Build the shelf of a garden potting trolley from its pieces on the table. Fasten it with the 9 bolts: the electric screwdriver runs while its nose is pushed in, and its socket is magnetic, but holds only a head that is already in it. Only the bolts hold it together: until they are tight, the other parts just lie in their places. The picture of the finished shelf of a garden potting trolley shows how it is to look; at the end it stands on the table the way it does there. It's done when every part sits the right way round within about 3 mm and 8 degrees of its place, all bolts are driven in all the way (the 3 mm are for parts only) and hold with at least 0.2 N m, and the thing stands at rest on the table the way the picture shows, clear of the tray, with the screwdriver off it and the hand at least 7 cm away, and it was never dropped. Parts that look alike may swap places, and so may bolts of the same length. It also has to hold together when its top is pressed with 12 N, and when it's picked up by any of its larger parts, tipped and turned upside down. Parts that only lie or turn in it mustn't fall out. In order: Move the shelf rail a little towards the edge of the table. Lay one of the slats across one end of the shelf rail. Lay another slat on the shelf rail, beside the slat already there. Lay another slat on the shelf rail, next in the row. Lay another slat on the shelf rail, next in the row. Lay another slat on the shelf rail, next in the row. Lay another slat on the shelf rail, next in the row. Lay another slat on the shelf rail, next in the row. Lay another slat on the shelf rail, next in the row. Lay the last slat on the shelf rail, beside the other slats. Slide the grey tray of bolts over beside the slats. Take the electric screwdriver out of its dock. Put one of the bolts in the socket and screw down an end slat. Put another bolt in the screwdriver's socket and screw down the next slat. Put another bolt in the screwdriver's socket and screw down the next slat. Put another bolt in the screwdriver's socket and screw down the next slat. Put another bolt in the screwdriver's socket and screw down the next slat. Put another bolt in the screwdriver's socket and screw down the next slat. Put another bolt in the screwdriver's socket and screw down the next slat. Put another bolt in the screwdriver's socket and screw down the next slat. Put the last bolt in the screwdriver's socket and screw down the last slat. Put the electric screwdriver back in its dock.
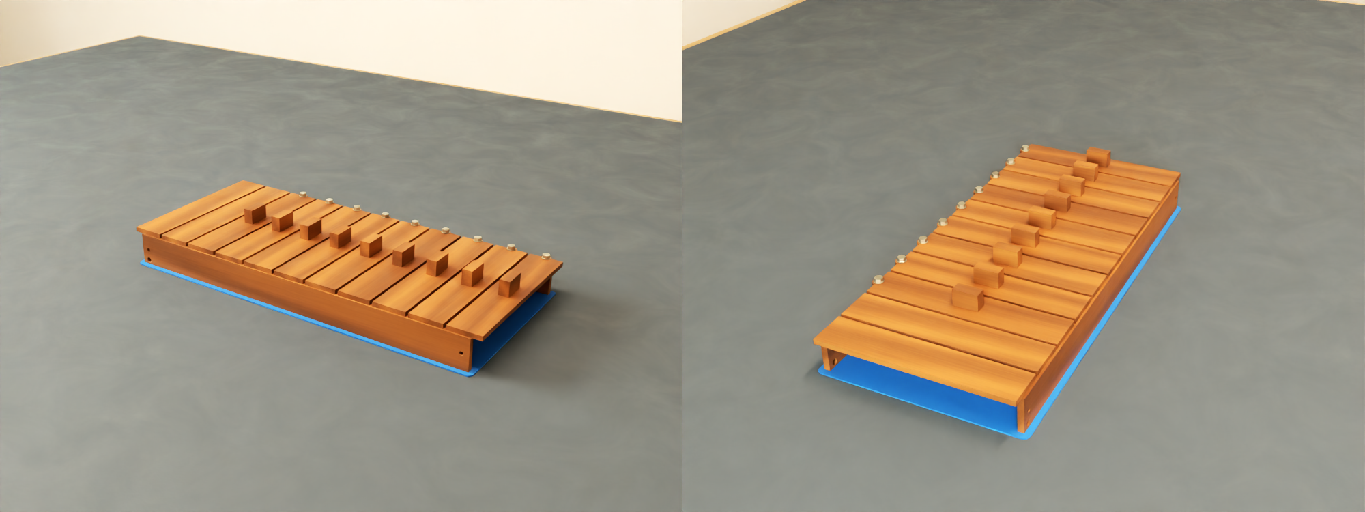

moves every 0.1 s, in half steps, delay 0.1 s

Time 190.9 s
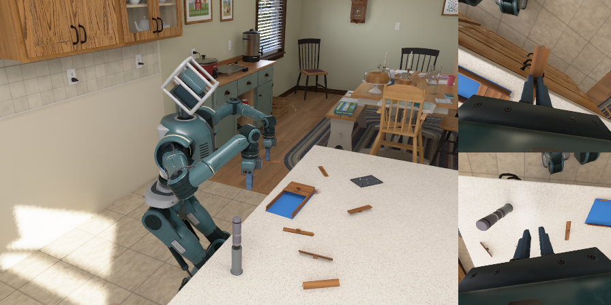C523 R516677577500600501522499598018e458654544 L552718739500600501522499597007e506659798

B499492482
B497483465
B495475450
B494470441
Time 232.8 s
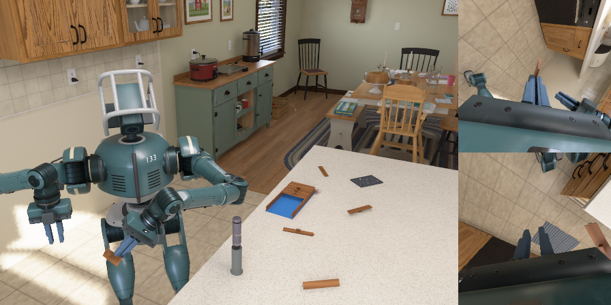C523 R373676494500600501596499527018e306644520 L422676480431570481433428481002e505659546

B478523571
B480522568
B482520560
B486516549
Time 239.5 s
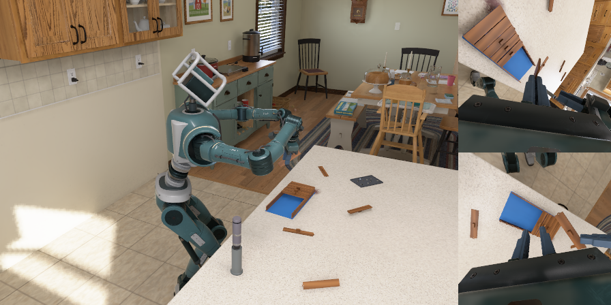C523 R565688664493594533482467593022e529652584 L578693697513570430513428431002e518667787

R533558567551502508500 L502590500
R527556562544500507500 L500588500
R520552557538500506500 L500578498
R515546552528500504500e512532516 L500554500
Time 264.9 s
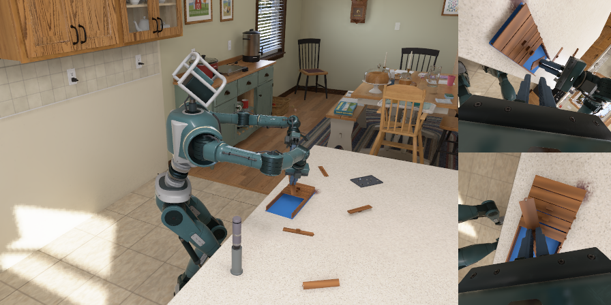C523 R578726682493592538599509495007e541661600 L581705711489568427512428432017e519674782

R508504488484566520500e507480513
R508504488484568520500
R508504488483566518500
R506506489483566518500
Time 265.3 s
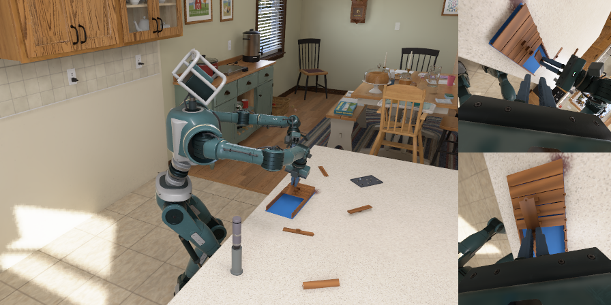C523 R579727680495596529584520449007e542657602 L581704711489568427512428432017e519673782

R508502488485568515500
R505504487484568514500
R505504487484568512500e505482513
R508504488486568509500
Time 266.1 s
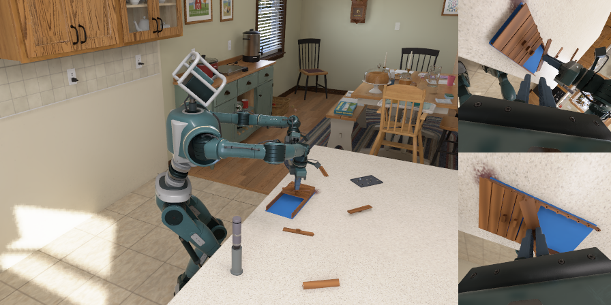C523 R582729674499599510499510401007e544652608 L581705711489568427512428432017e519674782

R508506488488566503500e506486517
R506504489488562501500
R504502491490550500500
R503502495494536499500
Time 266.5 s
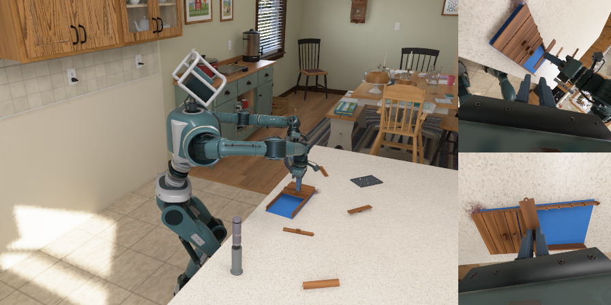C523 R583730672500600502454501411007e545649611 L581705711489568427512428432017e519674782

R503500497498518498500
hold
hold
hold
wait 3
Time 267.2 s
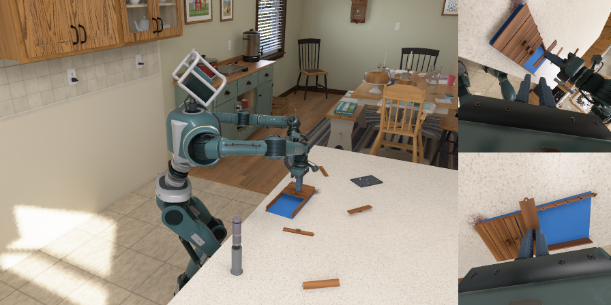C523 R584730672501600500444500417007e545649612 L581705711489568427512428432017e519674782

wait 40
R498502502
R495506505
R488512509498498500500
R477524515
R469534519500496500500
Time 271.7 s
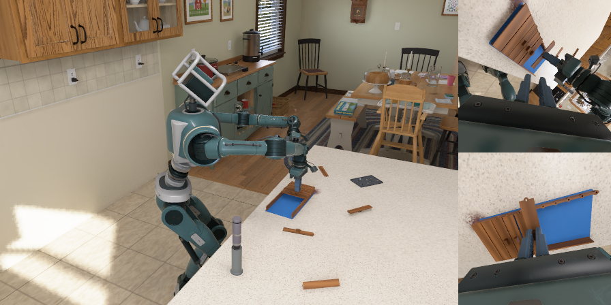C523 R582731673501600499445500417007e546649613 L581705711489568427512428432017e519674782

R473534516500496500500
R484528510
R493524506
R498518500
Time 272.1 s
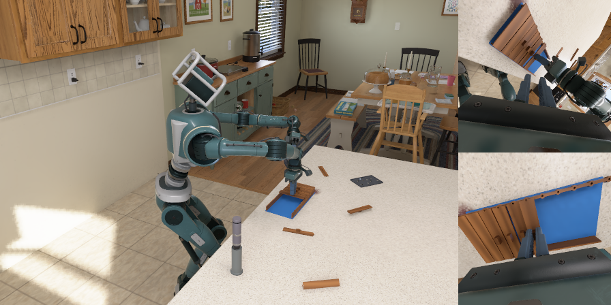C523 R577738676500600499446499416007e546652615 L581705711489568427512428432017e519674782

R500510500
R500506500
hold
hold
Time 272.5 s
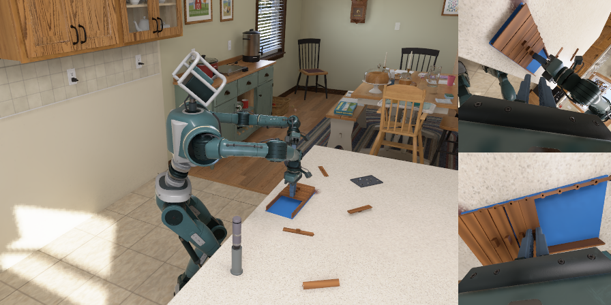C523 R577740676501600499446500416007e547653615 L581705711489568427512428432017e519674782

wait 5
R500502500500500500514
R500502500500500500510
hold
hold
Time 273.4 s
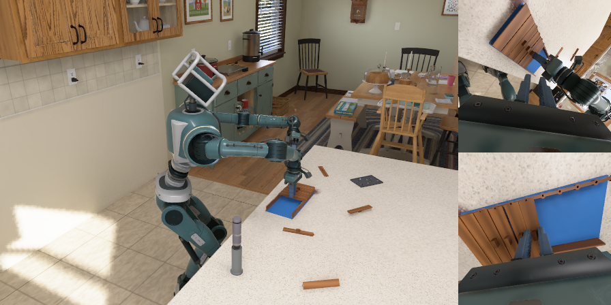C523 R577740676501600499446500416017e547653615 L581705711489568427512428432017e519674782

hold
R500494500
R498482498
R501464496
R509450494
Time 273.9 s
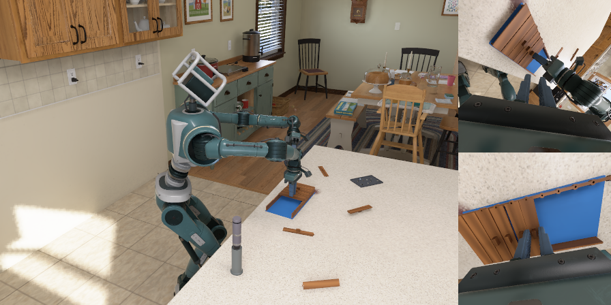C523 R577738676501600499446500416017e547653615 L581705711489568427512428432017e519674782

R511452494
R511464494
R507482494
hold
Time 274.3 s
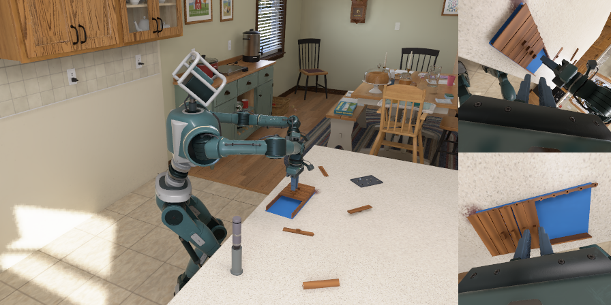C523 R579729674501600499446500416017e545649613 L581705711489568427512428432017e519674782

hold
R500500500
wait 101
R500500498
R500500490500498500500
R499500476500498500505
R500500451500496500500
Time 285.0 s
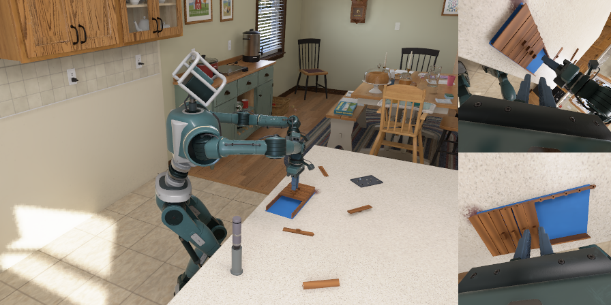C523 R579729674501600499447500415017e545648612 L581705711489568427512428432017e519674782

R499502427500492500500e474494446
R497502411500490500500
R495500407500490500500
R494498405500492500500
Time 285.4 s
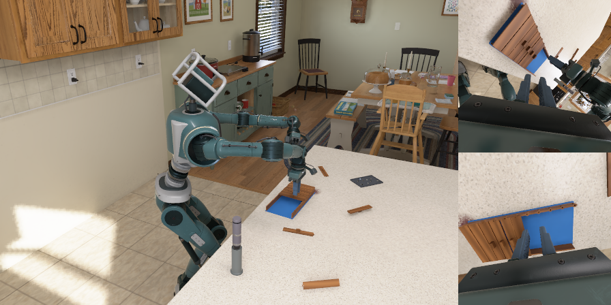C523 R579729660501600499451500413022e540648601 L581705711489568427512428432017e519674782

R494500403500492502500
R493500401500490502505
R493500399498490500504
R495502401498490500500e450504449
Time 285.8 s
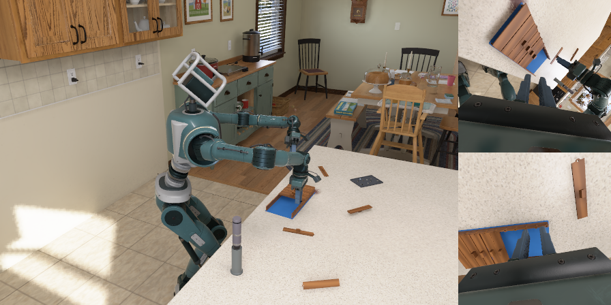C523 R578729639500600500457500410022e531649587 L581705711489568427512428432017e519674782

R497504400500490500500
R498504404500490500500
R497502411500492500500
R498500431500494500500
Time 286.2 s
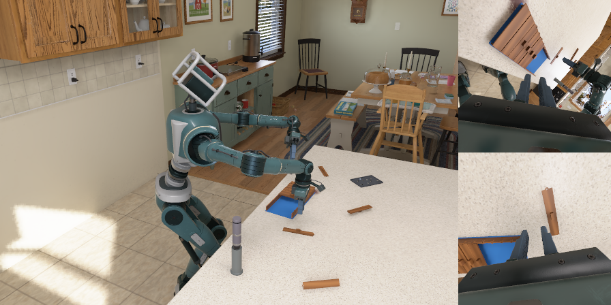C523 R578730619501600500463500407026e520651576 L581705711489568427512428432017e519674782

R499500455500496500505
R501500477
hold
R500500498498500500497
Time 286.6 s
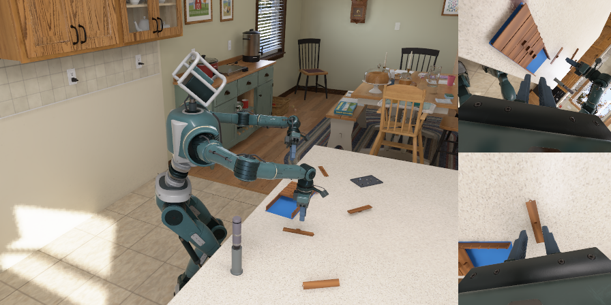C523 R577730608501600500467500406031e515653572 L581705711489568427512428432017e519674782

hold
hold
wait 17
R500502500
R498508500
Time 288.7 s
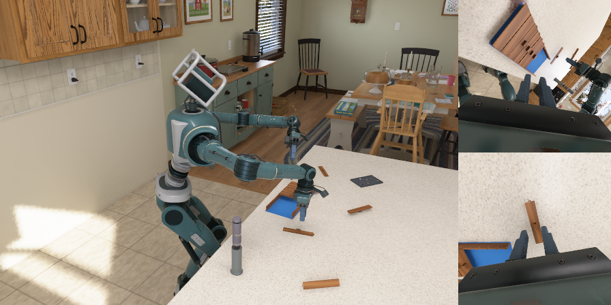C523 R577730608500600499467499406028e515653573 L581705711489568427512428432017e519674782

R495520503
R491536506
R489550506
R491552504
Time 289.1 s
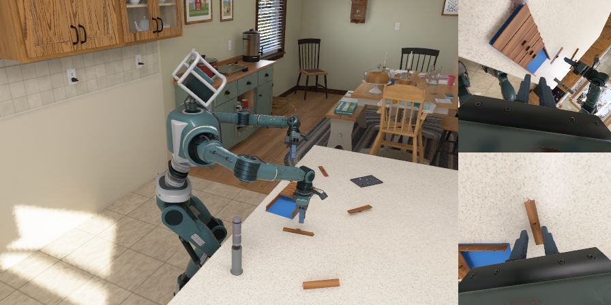C523 R576734608500600499467499406028e515654573 L581705711489568427512428432017e519674782

R493548504
R495540503
R498530500
R500518498
